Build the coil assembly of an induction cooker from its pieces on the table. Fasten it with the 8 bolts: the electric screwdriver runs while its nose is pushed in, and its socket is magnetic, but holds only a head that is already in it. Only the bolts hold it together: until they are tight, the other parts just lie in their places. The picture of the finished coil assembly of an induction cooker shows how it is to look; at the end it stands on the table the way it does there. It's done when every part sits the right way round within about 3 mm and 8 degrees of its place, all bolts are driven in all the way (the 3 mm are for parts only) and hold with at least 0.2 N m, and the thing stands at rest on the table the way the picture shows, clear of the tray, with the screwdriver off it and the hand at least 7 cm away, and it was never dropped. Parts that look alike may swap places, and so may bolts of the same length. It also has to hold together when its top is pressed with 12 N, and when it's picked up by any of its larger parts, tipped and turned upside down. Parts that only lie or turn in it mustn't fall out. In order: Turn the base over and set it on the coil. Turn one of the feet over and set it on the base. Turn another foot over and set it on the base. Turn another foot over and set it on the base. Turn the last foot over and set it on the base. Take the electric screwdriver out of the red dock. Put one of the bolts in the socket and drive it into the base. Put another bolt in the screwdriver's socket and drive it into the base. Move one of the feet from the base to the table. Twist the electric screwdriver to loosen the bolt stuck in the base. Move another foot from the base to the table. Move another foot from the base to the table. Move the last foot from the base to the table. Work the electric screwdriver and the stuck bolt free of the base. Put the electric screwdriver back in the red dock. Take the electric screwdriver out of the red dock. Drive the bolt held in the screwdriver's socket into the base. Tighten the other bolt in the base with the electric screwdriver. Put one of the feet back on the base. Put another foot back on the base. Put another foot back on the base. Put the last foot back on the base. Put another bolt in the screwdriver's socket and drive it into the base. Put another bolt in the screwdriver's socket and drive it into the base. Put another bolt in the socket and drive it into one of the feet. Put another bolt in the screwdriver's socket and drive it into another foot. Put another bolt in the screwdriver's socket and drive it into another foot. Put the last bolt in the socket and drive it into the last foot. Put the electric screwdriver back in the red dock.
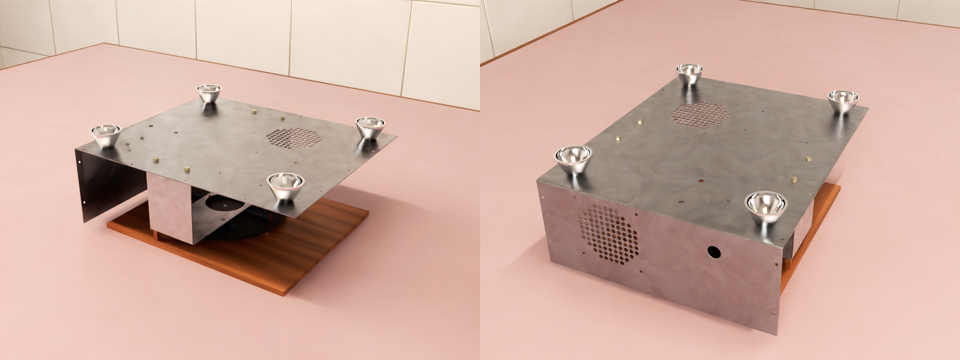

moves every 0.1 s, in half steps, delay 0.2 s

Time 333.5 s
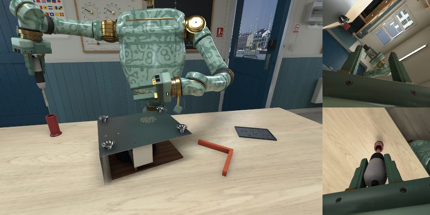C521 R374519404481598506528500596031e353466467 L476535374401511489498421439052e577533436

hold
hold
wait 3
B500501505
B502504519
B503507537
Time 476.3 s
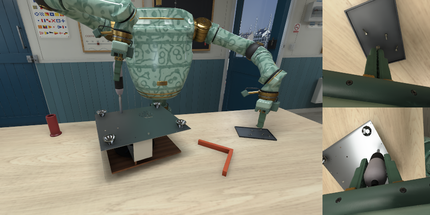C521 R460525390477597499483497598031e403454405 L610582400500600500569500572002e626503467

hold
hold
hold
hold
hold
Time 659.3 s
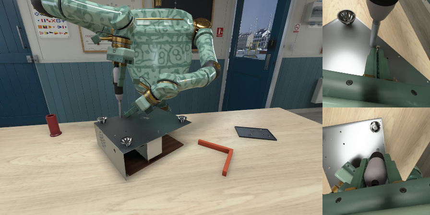C521 R460531389482598491429493570031e401459405 L465563392424562519526501597002e559525430

hold
hold
hold
hold
hold
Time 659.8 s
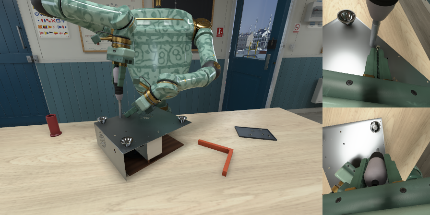C521 R460531389482598491429493570031e401459405 L465563392424562519526502597002e559524430

hold
hold
hold
hold
hold
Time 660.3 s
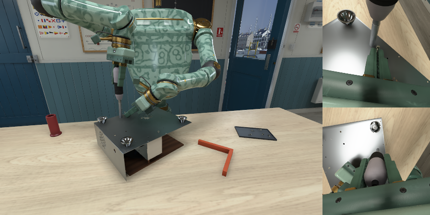C521 R460531389482598491429493570031e401459405 L465563392424562519526501597002e559524430

hold
hold
hold
hold
hold
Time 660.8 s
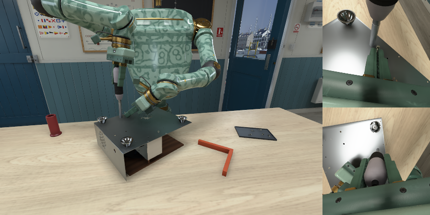C521 R460531389482598491429493570031e401459405 L465563392424562519526501597002e559524430

hold
hold
hold
hold
hold
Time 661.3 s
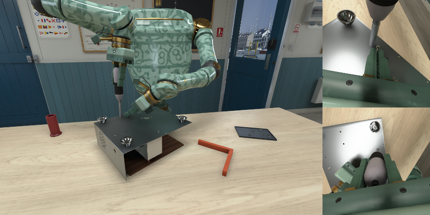C521 R460531389482598491429493570031e401459405 L465563392424562519526501597002e559524430

hold
hold
hold
hold
hold
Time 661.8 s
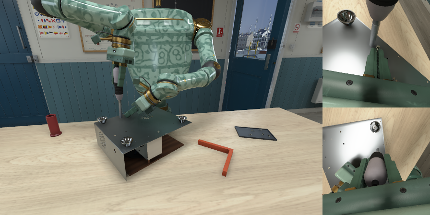C521 R460531389482598491429493570032e401459405 L465563392424562519526501597002e559524430

hold
hold
hold
hold
hold
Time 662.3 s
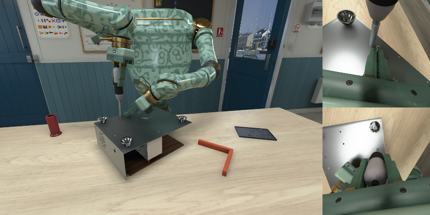C521 R460531389482598491429493570032e401459405 L465563392424562519526501597002e559525430

hold
hold
hold
hold
hold
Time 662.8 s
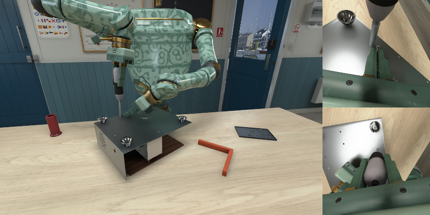C521 R460531389482598491429493570032e401459405 L465563392424562519526501597002e559525430

hold
hold
hold
hold
hold
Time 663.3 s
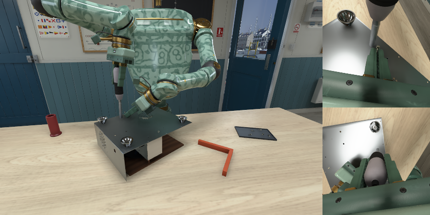C521 R460531389482598491429493570032e401459405 L465563392424562519526501597002e559525431

hold
hold
hold
hold
hold
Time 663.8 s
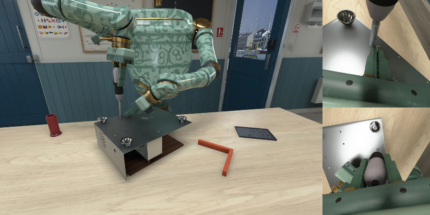C521 R460531389482598491429493570031e401459405 L465563392424562519526501597002e559525430

hold
hold
hold
hold
hold
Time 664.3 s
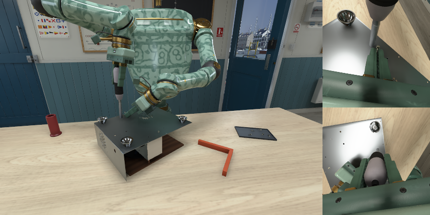C521 R460531389482598491429493570031e401459405 L465563392424562519526501597002e559524430

hold
hold
hold
hold
hold
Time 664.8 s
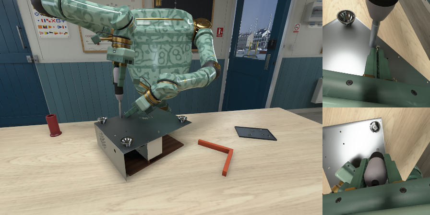C521 R460531389482598491429493570031e401459405 L465563392424562519526501597002e559524430

hold
hold
hold
hold
hold
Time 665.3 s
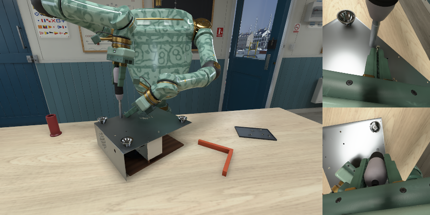C521 R460531389482598491429493570031e401459405 L465563392424562519526501597002e559524430

hold
hold
hold
hold
hold
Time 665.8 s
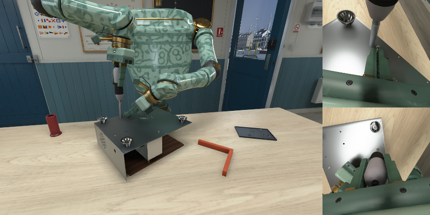C521 R460531389482598491429493570031e401459405 L465563392424562519526501597002e559525430

hold
hold
hold
hold
hold
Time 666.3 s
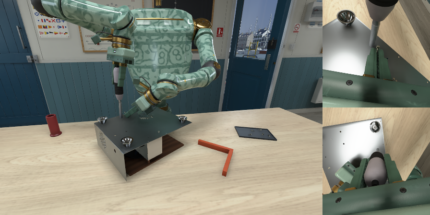C521 R460531389482598491429493570031e401459405 L465563392424562519526501597002e559525431

hold
hold
hold
hold
hold
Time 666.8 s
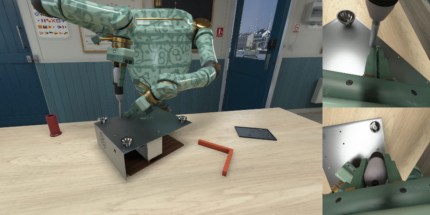C521 R460531389482598491429493570031e401459405 L465563392424562519526501597002e559525431

hold
hold
hold
hold
hold
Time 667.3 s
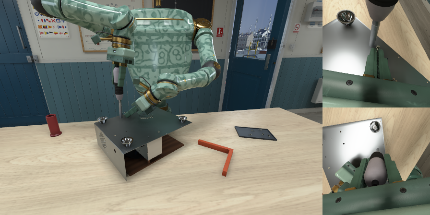C521 R460531389482598491429493570031e401459405 L465563392424562519526501597002e559525431

hold
hold
hold
hold
hold
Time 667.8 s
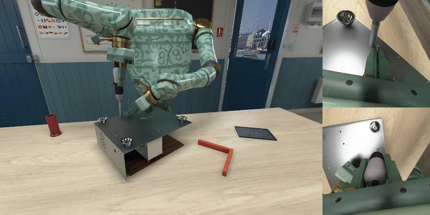C521 R460531389482598491429493570031e401459405 L465563392424562519526501597002e559525431

hold
hold
hold
hold
hold
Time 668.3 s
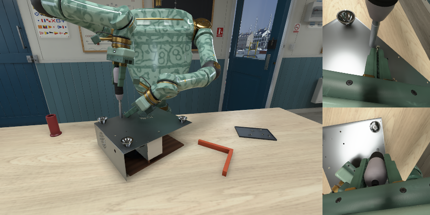C521 R460531389482598491429493570031e401459405 L465563392424562519526501597002e559525430

hold
hold
hold
hold
hold
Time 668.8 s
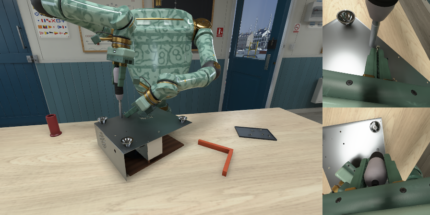C521 R460531389482598491429493570031e401459405 L465563392424562519526501597002e559524430

hold
hold
hold
hold
hold
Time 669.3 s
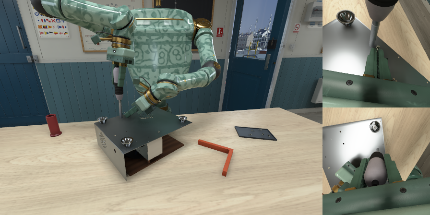C521 R460531389482598491429493570031e401459405 L465563392424562519526501597002e559525431

hold
hold
hold
hold
hold
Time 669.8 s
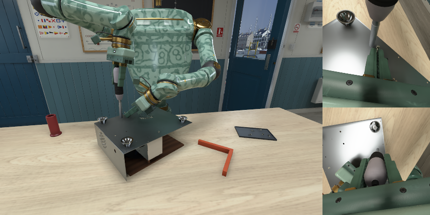C521 R460531389482598491429493570031e401459405 L465563392424562519526501597002e559525431

hold
hold
hold
hold
hold
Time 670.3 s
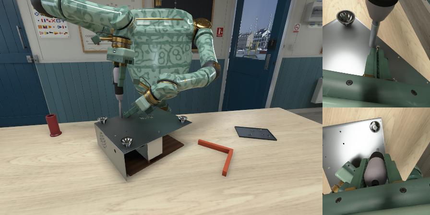C521 R460531389482598491429493570031e401459405 L465563392424562519526501597002e559525431

hold
hold
hold
hold
hold
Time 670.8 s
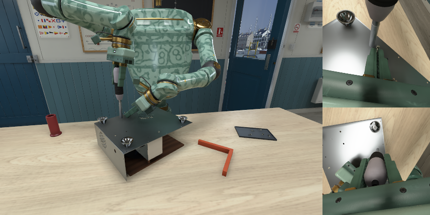C521 R460531389482598491429493570031e401459405 L465563392424562519526501597002e559525431

hold
hold
hold
hold
hold
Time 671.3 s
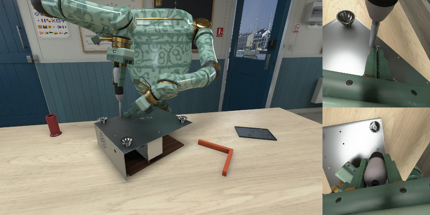C521 R460531389482598491429493570032e401459405 L465563392424562519526501597002e559525431

hold
hold
hold
hold
hold
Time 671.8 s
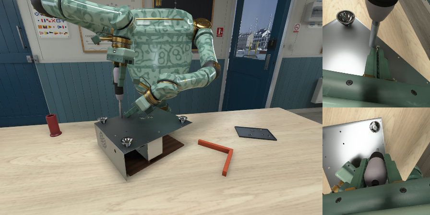C521 R460531389482598491429493570032e401459405 L465563392424562519526501597002e559525431

hold
hold
hold
hold
hold
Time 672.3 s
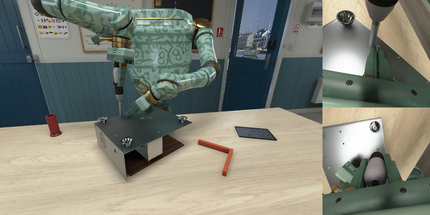C521 R460531389482598491429493570032e401459405 L465563392424562519526501597002e559525431

hold
hold
hold
hold
hold
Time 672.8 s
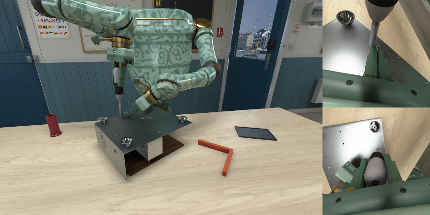C521 R460531389482598491429493570032e401459405 L465563392424562519526501597002e559525431

hold
hold
hold
hold
hold
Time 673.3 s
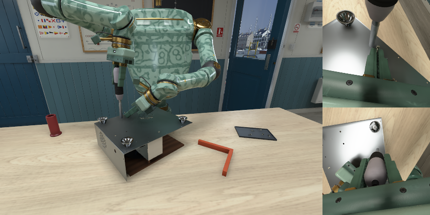C521 R460531389482598491429493570032e401459405 L465563392424562519526501597002e559525431

hold
hold
hold
hold
hold
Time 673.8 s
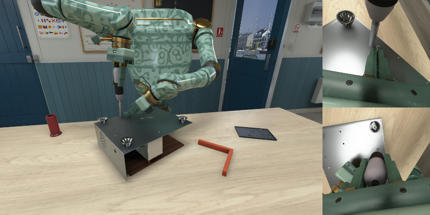C521 R460531389482598491429493570032e401460405 L465563392424562519526501597002e559525431

hold
hold
hold
hold
hold
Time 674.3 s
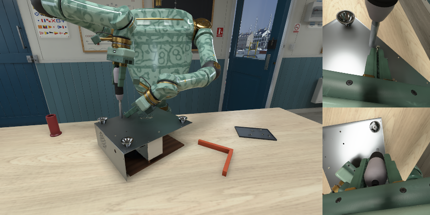C521 R460531389482598491429493570032e401459405 L465563392424562519526501597002e559525431

hold
hold
hold
hold
hold
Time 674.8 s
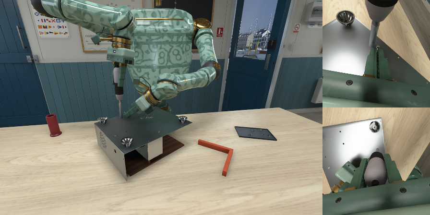C521 R460531389482598491429493570032e401460405 L465563392424562519526501597002e559525431

hold
hold
hold
hold
hold
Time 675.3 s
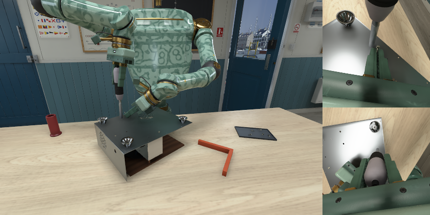C521 R460531389482598491429493570032e401460405 L465563392424562519526501597002e559525431

hold
hold
hold
hold
hold
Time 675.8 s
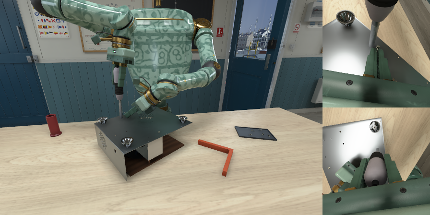C521 R460531389482598491429493570032e401460405 L465563392424562519526501597002e559525431

hold
hold
hold
R507504489
R506504490507498508500
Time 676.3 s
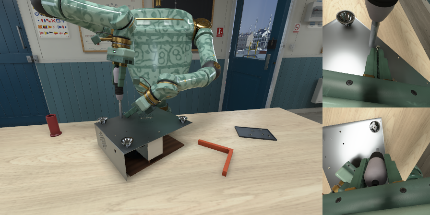C521 R460531389482598491429493570032e401460405 L465563392424562519526501597002e559525431

R504504491506498506500
R504502491 L502534503
R502502492506500506500
R501500495505500504500
R501500495505500504500
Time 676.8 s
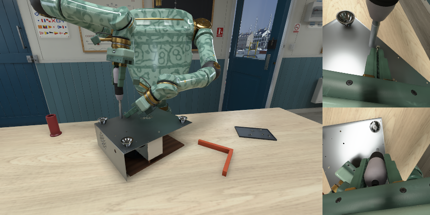C521 R460531389484598490428495569031e400460405 L465564392424561520526501597002e559525431

R500502496505500504500
R498502497504500502500
R496502498 L504534502
R496504500504500502500
R496504500
